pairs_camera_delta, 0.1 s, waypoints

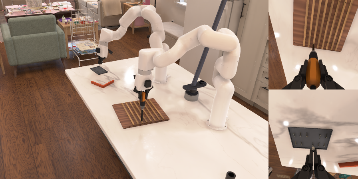R -289 -240 2231, -21 91 37, 64 41 -65, 2. L 52 36 1532, -4 87 49, 89 -20 42, 27. Camera 1740, 2 -87 -49

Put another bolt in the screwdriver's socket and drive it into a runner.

R: position x=+4 y=-9 z=-13 rotation rx=-0.6 ry=-3.6 rz=-1.7 grip=-2 | L: position x=+3 y=+6 z=+4 rotation rx=-0.1 ry=+0.3 rz=-0.9 grip=-25
